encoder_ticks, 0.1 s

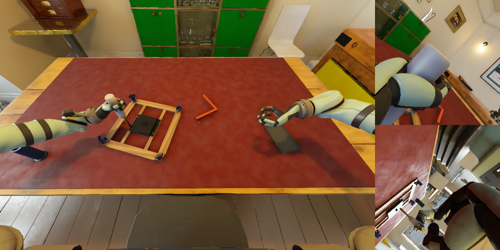R joints 51 88 -61 95 -32 81 -41, 465 -269 170, 56 80 -23, -83 54 -15, 1, tips 14 29 90, 15 50 92, 6 37 62. L joints 56 81 -78 94 17 64 111, 486 233 179, -24 -97 6, -97 24 -6, 0, tips 30 -55 85, 16 -29 60, 4 -28 60. Torso joints 196. Base. Head 0 46. Camera 167 0 542, 55 0 -84, 0 -100 0
2632,3052,1354,3130,1687,2974,1580,1,14,29,90,15,50,92,6,37,62,2684,2965,1156,3115,2238,2774,3308,0,30,-55,85,16,-29,60,4,-28,60,196,0,0,2048,2047,2571

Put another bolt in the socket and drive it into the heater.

2633,3050,1354,3129,1687,2974,1580,2,14,29,90,15,49,92,6,37,62,2682,2959,1155,3107,2235,2776,3306,0,29,-59,83,18,-37,45,5,-38,48,195,0,0,2048,2045,2571
